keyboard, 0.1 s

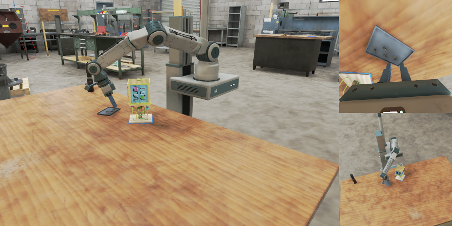R -307 433 1302, 34 94 11, -32 0 95, 24. Base. Camera 1231, 0 35 94, 100 0 0

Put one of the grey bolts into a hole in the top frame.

> d1 f4 x2
